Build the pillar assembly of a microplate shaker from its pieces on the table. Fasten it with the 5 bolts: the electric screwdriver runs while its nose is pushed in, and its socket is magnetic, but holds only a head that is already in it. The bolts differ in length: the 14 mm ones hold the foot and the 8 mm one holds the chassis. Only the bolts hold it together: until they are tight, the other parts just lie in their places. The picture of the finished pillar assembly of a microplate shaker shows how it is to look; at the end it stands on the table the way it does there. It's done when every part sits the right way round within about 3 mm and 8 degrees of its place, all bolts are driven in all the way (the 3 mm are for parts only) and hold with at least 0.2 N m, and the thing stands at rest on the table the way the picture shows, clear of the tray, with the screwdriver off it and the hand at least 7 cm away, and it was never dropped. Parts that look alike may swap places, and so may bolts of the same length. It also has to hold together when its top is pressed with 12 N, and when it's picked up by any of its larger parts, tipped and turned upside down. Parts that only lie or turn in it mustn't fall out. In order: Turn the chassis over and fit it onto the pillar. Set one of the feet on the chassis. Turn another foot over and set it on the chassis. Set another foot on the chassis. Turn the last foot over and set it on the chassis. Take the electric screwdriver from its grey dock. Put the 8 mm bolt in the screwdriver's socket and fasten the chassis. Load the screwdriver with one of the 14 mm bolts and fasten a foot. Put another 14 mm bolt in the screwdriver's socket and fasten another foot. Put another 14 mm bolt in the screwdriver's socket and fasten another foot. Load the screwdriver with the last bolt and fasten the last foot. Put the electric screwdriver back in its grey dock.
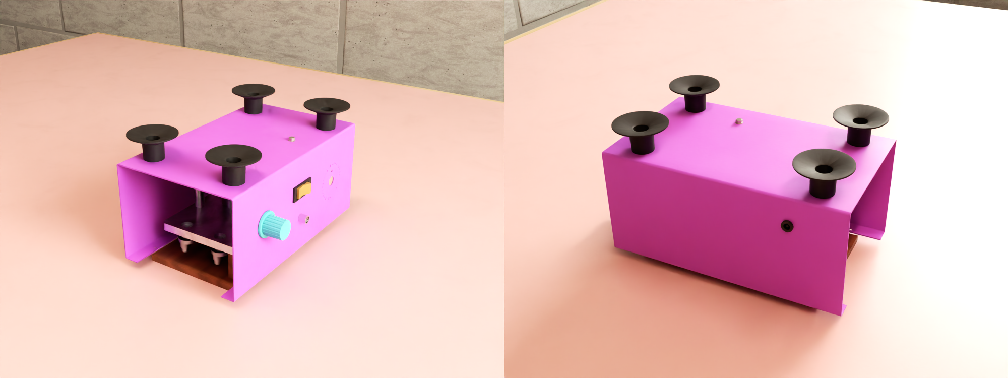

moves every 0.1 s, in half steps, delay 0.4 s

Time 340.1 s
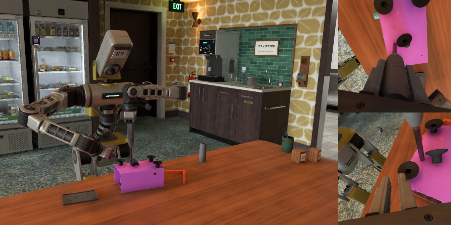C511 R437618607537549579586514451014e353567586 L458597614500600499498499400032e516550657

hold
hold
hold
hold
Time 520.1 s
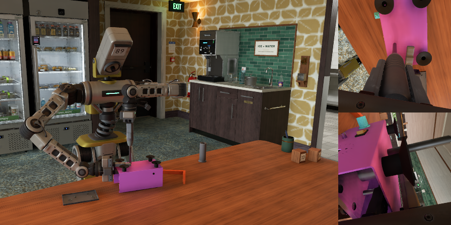C511 R460631604599500515500400500020e352582591 L457597615499600500498500400032e515545657

R426498488502502501500 L500494500
R425486485503504502500 L500490500
R438470482508508509500 L500484500
R460448476514516518500 L500478500
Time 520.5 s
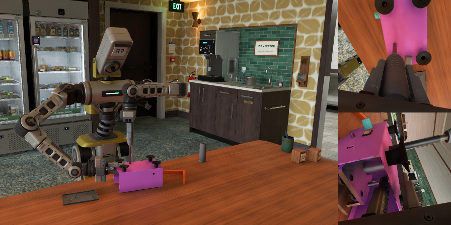C511 R450631603599500515500400500020e347580592 L457596614499600501498501400032e515545657

R476440476517520524500 L500482500
R480442477518522522500 L498484499
R479448478518522522500 L500482500499500502500
R478452480518522522500 L502480501
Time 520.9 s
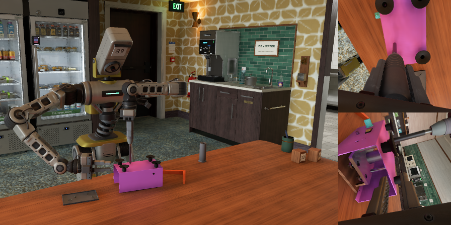C511 R436627599599505510505400496020e334572596 L457594614499600501498501400032e515544657

R479456481518522522504 L503480502499498502500
R480464480518520522500 L502480501498498503500
R479470478518520522500 L502480501498498503500
R477474477519522525497 L502480501498498503500
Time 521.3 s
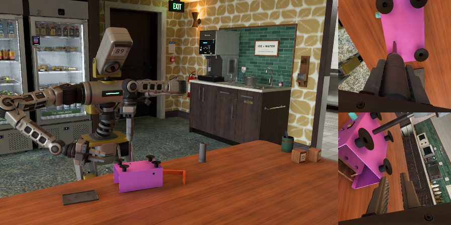C511 R431614594597522495521404480020e321561604 L457591614499600500498500400032e515542657

R476478479519522525500 L503478502498498506500
R476484479517522524500 L505478504497498508500
R475490480517522524500 L505478504495498506500
R473496479518522522500 L505478504495498506500
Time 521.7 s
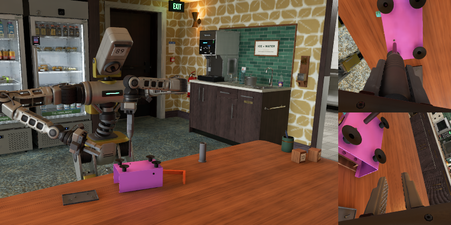C511 R426607589591539485532413463022e313557613 L458587615497600499499499400032e516541659

R473500479518522522500 L503476502496498505500
R473506479519522525500 L506476502496498505500
R475510480519522525504 L506478502497498508500
R475516483517522524500 L505478504497498508500
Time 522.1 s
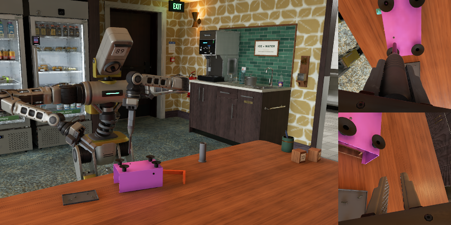C511 R421604585579557477538425446021e310555617 L459582615492600496501496400032e519540661

R475520483517522524500 L505480504496498505500
R475524483518522522500 L505478504496498505500
R475530483520520523500 L503480502498498506500
R475536483519520525500 L504482501496498505500
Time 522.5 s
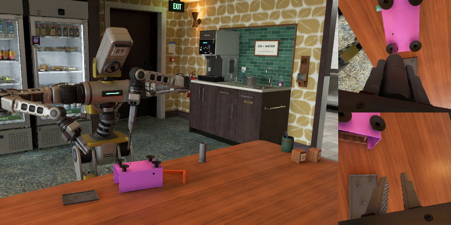C511 R416605581565571474540439432021e311554615 L459578616488599493503493400032e521539664

R475542483517522524500 L504484501496498505500
R475546486517522524503 L504484501496498505500
R474552487519522525500 L503484502496498505500
R473558486519522525495 L503486502
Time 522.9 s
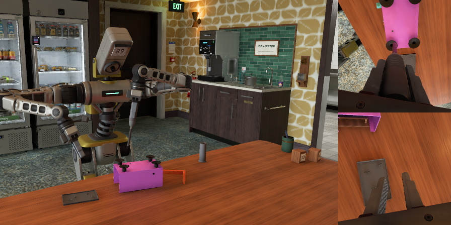C511 R410611577546586477536458417025e315554610 L460573617484598490505491401032e523538666

R473562486517522524500 L502488501499500504500
R471564488518522522500 L502490501
R473566489518520522506 L502490501499498502500
R476564489517518521500 L500492500499498502500
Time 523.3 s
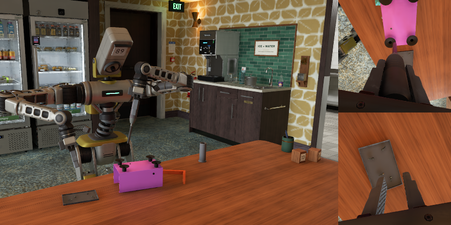C511 R404622574526595484527476407028e321555603 L461570617481597487506488401032e524537668

R482554491512516517500 L500492500499500502500
R488538493509512512500 L502494501499500502500
R492522497505506507500 L502494501
hold
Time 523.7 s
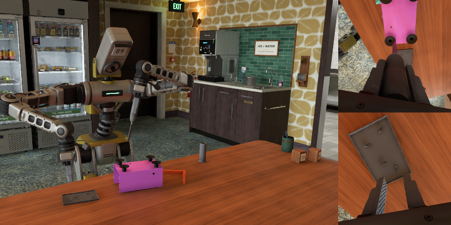C511 R398636571508600494515493401025e328557597 L462568617479597487507488401032e525537669

hold
hold
hold
hold
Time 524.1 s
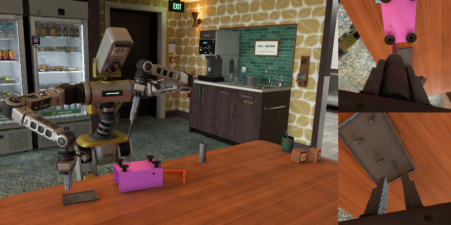C511 R396643570500600500508500400024e334560594 L462567617478597486507487401032e525537670

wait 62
R500502500500500500486
R500520497
R499544494500496500500
R499554494
R498548496
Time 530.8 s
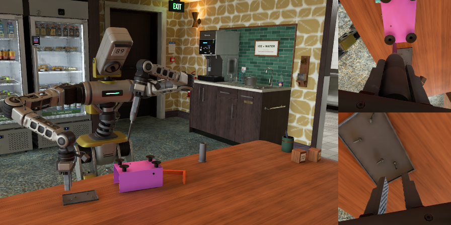C511 R396643570500600500508500400024e334560594 L462567617478597486507487401032e525537670

R498536499499498502500
R500526500
R502514501
R500504500
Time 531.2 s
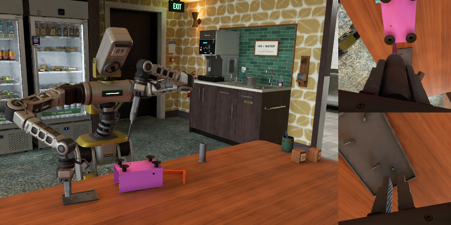C511 R396650569500600500510500400010e336563593 L462567617478597486507487401032e525537670

hold
R500502500500500500490
hold
hold
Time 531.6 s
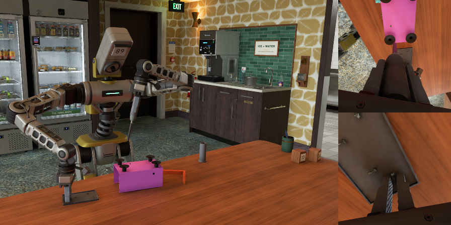C511 R395656569499600500510500401010e338565592 L462567617478597486507487401032e525537670

hold
hold
hold
hold
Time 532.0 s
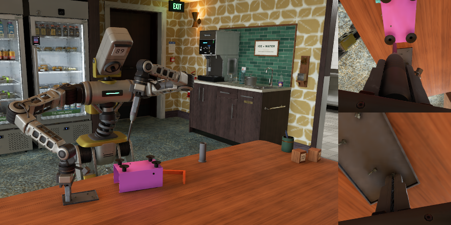C511 R396656569499600500510500401002e338565592 L462567617478597486507487401032e525537670

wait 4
R500500500
R500482500500500497500
R503456500
R520440513503498490500e482474506
R544440532507494478500
R558450540509490469500
R561460542509490466500
R560466544510490465500
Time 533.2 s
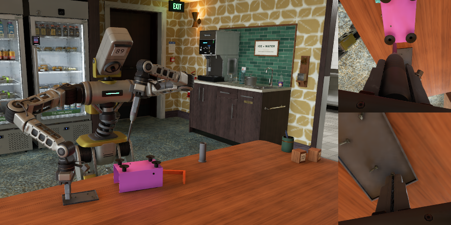C511 R396654569501600500510500401002e336564593 L462567617478597486507487401032e525537670

R558468543510490465500
R558468540510490465500
R559466541510490465500
R558462543509490466500
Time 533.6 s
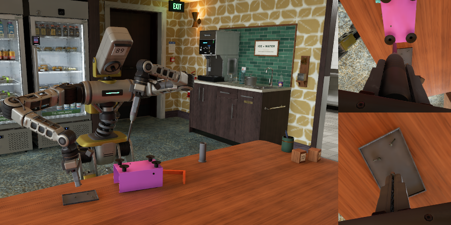C511 R407641576521598505517502401002e332561595 L462567617478597486507487401032e526537670

R557464544509490466500
R558464543510490465500
R558464543510490465500
R558464543510490465500e511510493
